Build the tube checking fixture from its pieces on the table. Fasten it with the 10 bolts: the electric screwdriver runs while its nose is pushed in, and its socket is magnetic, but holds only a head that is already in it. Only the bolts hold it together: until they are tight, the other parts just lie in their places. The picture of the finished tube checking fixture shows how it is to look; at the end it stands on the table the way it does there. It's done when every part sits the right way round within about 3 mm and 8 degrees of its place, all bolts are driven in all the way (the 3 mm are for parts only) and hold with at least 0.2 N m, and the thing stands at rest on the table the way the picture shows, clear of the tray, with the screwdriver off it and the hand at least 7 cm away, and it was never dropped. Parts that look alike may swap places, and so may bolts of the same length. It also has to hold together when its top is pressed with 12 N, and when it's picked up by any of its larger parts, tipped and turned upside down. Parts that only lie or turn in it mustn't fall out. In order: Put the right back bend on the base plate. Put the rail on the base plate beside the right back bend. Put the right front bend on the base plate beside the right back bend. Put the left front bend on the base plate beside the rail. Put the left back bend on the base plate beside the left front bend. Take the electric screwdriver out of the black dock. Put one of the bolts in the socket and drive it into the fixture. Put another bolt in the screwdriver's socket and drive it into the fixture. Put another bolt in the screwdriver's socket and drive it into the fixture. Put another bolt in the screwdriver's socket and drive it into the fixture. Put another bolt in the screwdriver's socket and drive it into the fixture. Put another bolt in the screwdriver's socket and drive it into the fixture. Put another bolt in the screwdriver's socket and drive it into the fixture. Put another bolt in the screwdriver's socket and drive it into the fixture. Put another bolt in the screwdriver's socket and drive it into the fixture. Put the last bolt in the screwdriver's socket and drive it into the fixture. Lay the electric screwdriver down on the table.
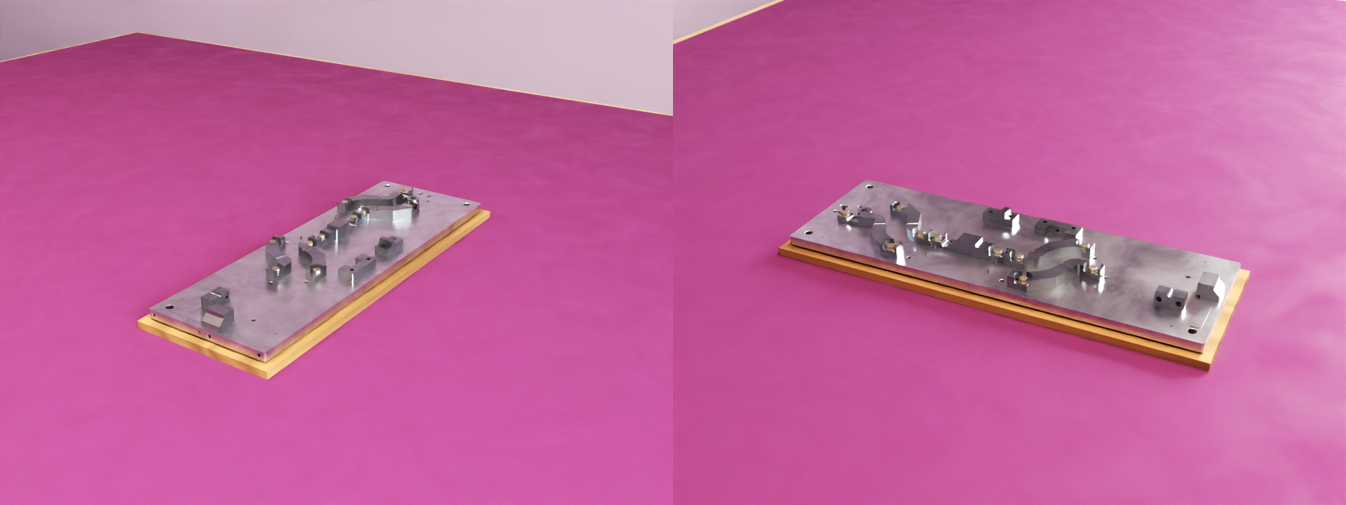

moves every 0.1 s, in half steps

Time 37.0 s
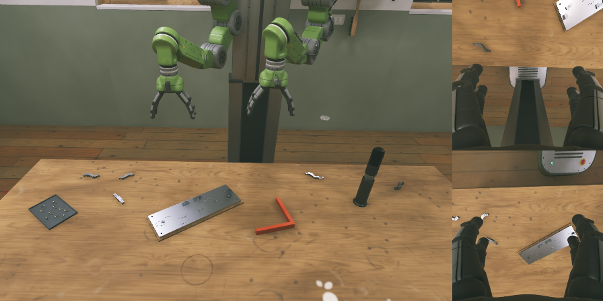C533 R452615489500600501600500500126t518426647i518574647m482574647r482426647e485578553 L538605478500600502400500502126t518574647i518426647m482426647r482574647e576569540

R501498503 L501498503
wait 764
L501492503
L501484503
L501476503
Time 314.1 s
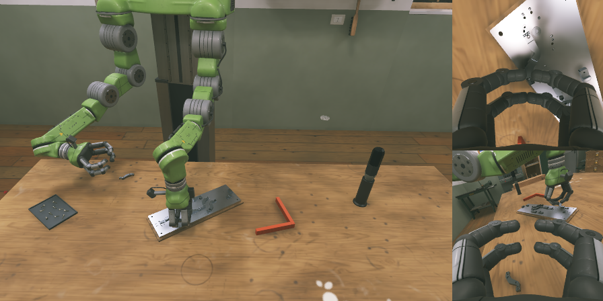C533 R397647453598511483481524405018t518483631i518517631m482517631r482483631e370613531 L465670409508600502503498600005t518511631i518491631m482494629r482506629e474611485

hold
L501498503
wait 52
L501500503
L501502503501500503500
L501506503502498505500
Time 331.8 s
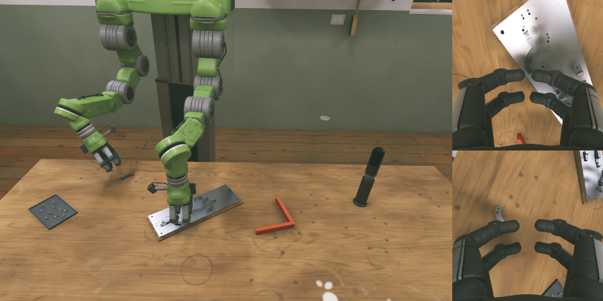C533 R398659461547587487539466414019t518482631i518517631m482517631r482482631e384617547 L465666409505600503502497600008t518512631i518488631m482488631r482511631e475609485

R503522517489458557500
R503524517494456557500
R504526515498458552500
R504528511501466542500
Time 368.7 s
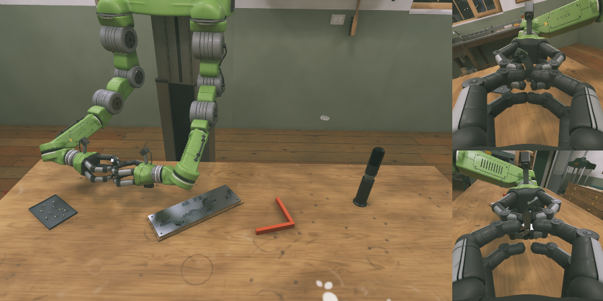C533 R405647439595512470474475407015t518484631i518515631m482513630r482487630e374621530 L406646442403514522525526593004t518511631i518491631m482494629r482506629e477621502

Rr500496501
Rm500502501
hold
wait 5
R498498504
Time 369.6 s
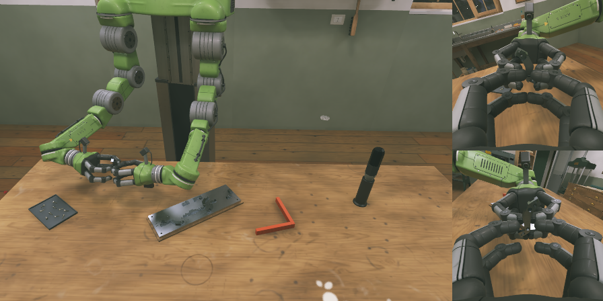C533 R405647439595512470474475407018t518483631i518517631m482517631r482483631e374621530 L406646442403514522525526593004t518511631i518491631m482494629r482506629e477621502

R493498506
R485498509
R475496511
R466494513 L504498502
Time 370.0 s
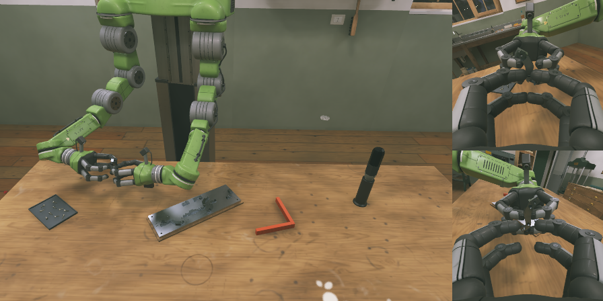C533 R401647441595512470474475407018t518483631i518517631m482517631r482483631e373621531 L406646442403514522525526593004t518511631i518491631m482494629r482506629e477621502

R460494515 L507498499
R468494512 L512498497499500497500
R481496509 L515500496499500493500
R490496507 L520500494496500489500
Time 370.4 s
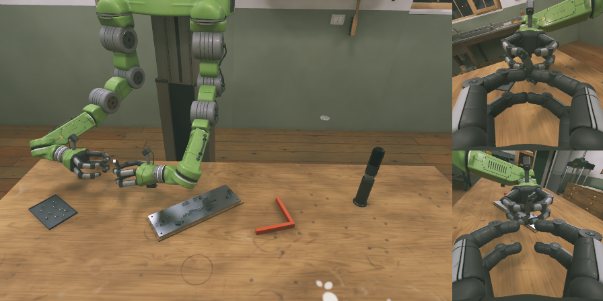C533 R395646443595512470474475407018t518483631i518517631m482517631r482483631e371620531 L409646441404518522526526593004t518511631i518491631m482494629r482506629e478620502

L526502492495500487500
L534502489495500482500i500507496
L537504486493500477500
L538504484493500473500
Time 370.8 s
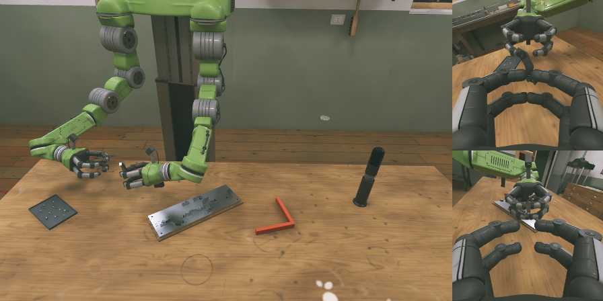C533 R394646443595512470474475407018t518483631i518517631m482517631r482483631e370620531 L416648438408532520529526592004t518511631i518491631m482494629r482506629e480618501

L541506483490500469500
L542508480489500466500
L543508478490500465500
L543508478490500465500
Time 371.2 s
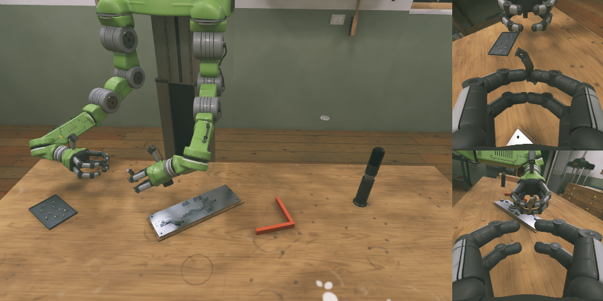C533 R394646443595512470474475407018t518483631i518517631m482517631r482483631e370620531 L425650433419556517536524590004t518511631i518492631m482494629r482506629e481615499

L542510480491500463500
L541510482491500463500
L540510481488500464500
L540512481490500465500
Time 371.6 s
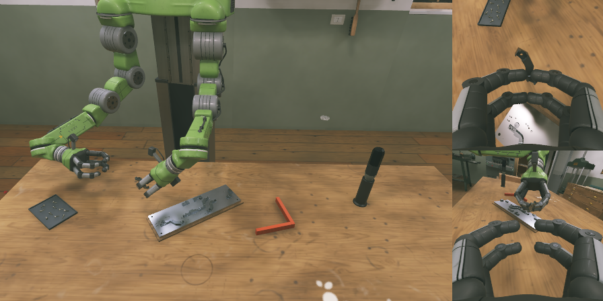C533 R394646443595512470474475407018t518483631i518517631m482517631r482483631e370620531 L435654428437576513542520589004t518511631i518492631m482494629r482506629e480612497

L540512481491500463500
L540510481491500463500
L540510481490500465500
L540510481488500464500t500495497
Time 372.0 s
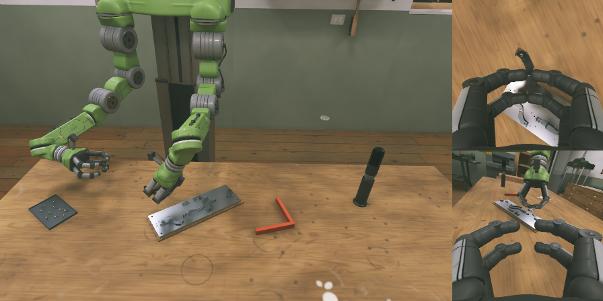C533 R394646443595512470474475407018t518483631i518517631m482517631r482483631e370620531 L444657424460591507546514588004t518511631i518492631m482494629r482506629e479610495

L540512481489500462500
L539514478491502463500
L539514478490502465500
L537514482491500467500
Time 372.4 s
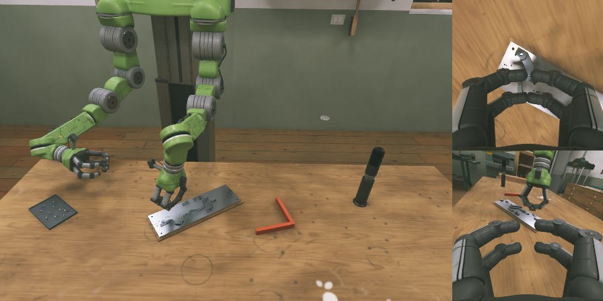C533 R394646443595512470474475407018t518483631i518517631m482517631r482483631e370620531 L453661419485599501550506586004t518511631i518492631m482494629r482506629e476611493

L533518486491500472500
L529518489492500474500
L524520491493500477500
L517518492495500482500
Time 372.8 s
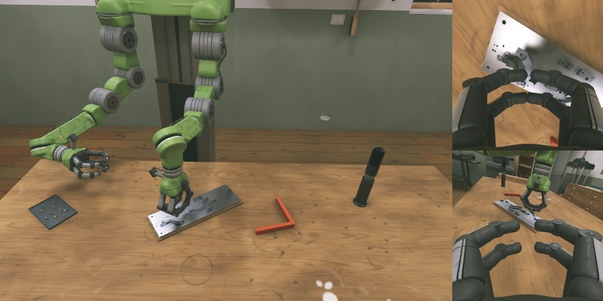C533 R394646443595512470474475407018t518483631i518517631m482517631r482483631e370620531 L460666416504600497551501586004t518511631i518492631m482494629r482506629e474613493

L514518493495500487500
L511516496497500492500
L505512498498500495500
L502508501
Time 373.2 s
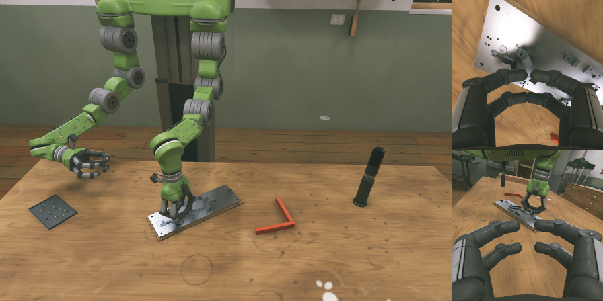C533 R394646443595512470474475407018t518483631i518517631m482517631r482483631e370620531 L462669415509599495551499586003t518511631i518492631m482494629r482506629e474615492

L502506501
L501504503
Li500506497
hold
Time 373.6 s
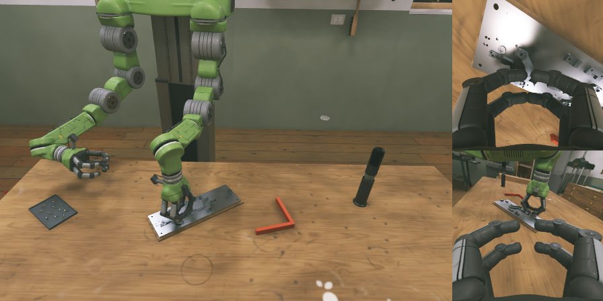C533 R394646443595512470474475407018t518483631i518517631m482517631r482483631e370620531 L462670415510599495551499586003t518511631i518492631m482494629r482506629e473616493

hold
hold
hold
hold
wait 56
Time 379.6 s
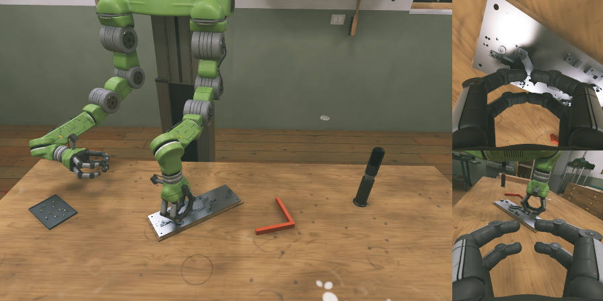C533 R394646443595512470474475407018t518483631i518517631m482517631r482483631e370620531 L462670415509599495551499586003t518511631i518491631m482494629r482506629e474616493

L500500500499498497500
L500500500498498495500
L501500503500496491500
L501502503499494488500
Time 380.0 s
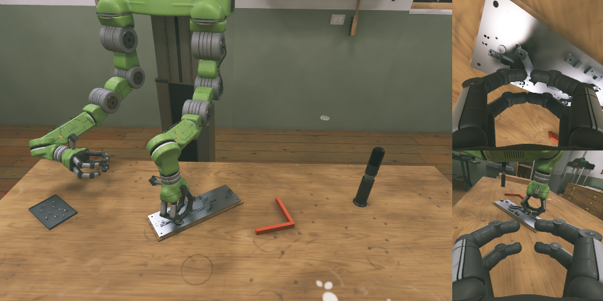C533 R394646443595512470474475407018t518483631i518517631m482517631r482483631e370620531 L462670415515599495549497587003t518511631i518491631m482494629r482506629e473616492

L499504502498494490500
L499506502
L501506503
L503506503
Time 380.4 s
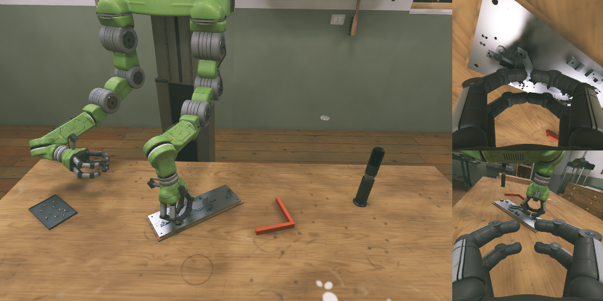C533 R394646443595512470474475407018t518483631i518517631m482517631r482483631e370620531 L462672415518598495547496588003t518511631i518491631m482494629r482506629e472616492

L503504503
L501504503
hold
L501502503
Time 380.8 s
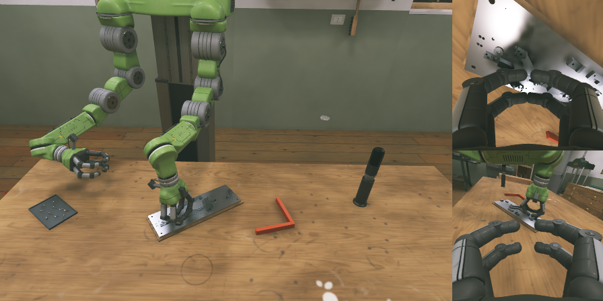C533 R394646443595512470474475407018t518483631i518517631m482517631r482483631e370620531 L462673415518598495547496588003t518511631i518491631m482494629r482506629e472617493

hold
Lt500496497
hold
hold
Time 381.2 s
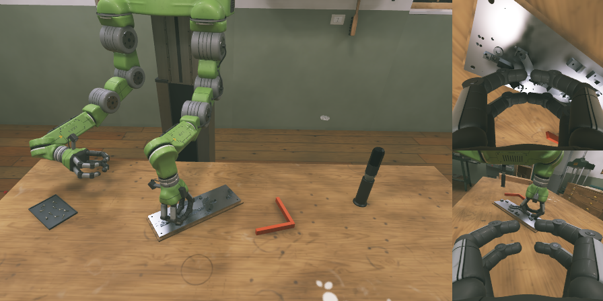C533 R394646443595512470474475407018t518483631i518517631m482517631r482483631e370620531 L462673415518598495547496588003t518511631i518491631m482494629r482506629e472617493

hold
hold
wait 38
Lt500495497i499507497m500505498r500495498
hold
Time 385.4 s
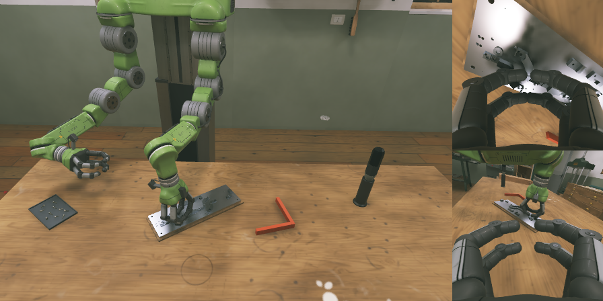C533 R394646443595512470474475407018t518483631i518517631m482517631r482483631e370620531 L462673415518598495547496588003t518511631i518492631m482494629r482506629e472617493

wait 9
Li499507496
Li499507496
Li499507496
Li499507496
Li500508496
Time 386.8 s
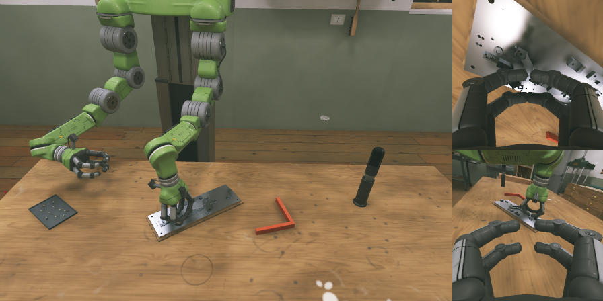C533 R394646443595512470474475407018t518483631i518517631m482517631r482483631e370620531 L462673415518598495547496588002t518510630i518492631m482494630r482506630e472617493

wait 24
Lm500504498
hold
hold
hold
hold
hold
Lt500496498i500507497
Lt500498499i500503498m500502499r500498499
Lt500501500i500499500m500500501r500500501
Lt500502500i500498500m500498500r500502500
Lt500503500i500497500m500497500r500503500
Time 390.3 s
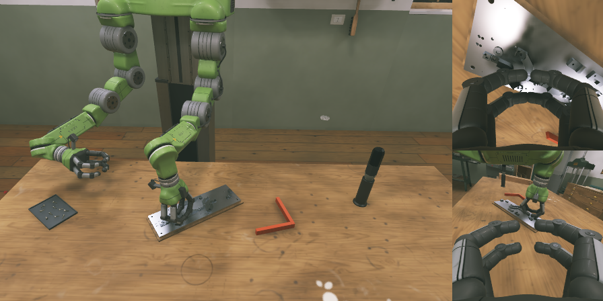C533 R394646443595512470474475407018t518483631i518517631m482517631r482483631e370620531 L462673415518598495547496588004t518511631i518492630m482494630r482506630e472617493

Lt500503500i500496501m500496500r500503500
L500498500t500501500i500496501m500497500r500503500
Li500496501
hold
Li500497500
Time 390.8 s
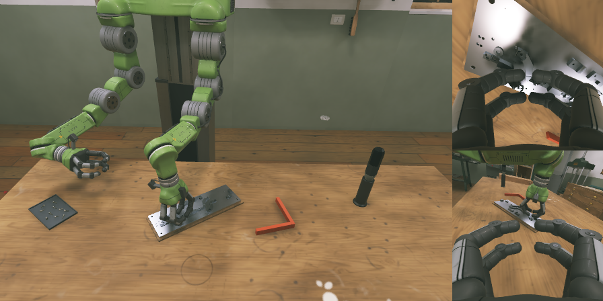C533 R394646443595512470474475407018t518483631i518517631m482517631r482483631e370620531 L462673415518598495547496588009t518513631i518488630m482491629r482509630e472617493

hold
L501498503
L499494502i500498501
L499488502i500499501
L501484503i500501500m500497500r500502500
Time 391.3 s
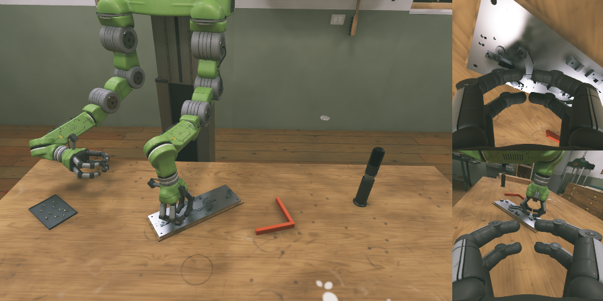C533 R394646443595512470474475407018t518483631i518517631m482517631r482483631e370620531 L462672415518598494547496588011t518513631i518486631m482491629r482510630e472616493

L501476503m500497501
L504470502r500502501
L504472502r500502501
L501480503
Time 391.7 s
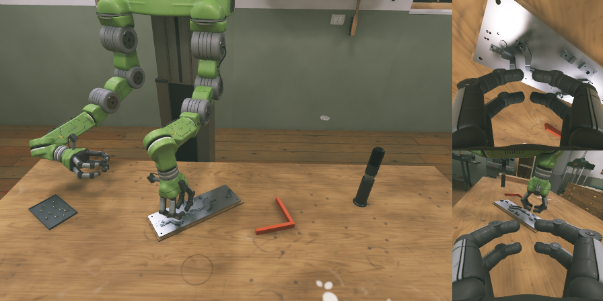C533 R394646443595512470474475407018t518483631i518517631m482517631r482483631e370620531 L462666415518598494547497588010t518513631i518487631m482488630r482512631e472614493

L499488502
hold
L502496501
hold
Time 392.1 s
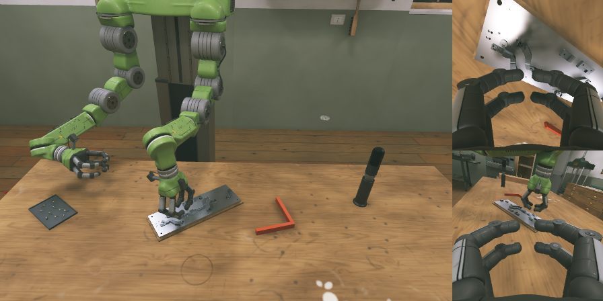C533 R394646443595512470474475407018t518483631i518517631m482517631r482483631e370620531 L462665415518598495547496588010t518513631i518487630m482488630r482512631e472613492

hold
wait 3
B500500503
B500500514
B500500529
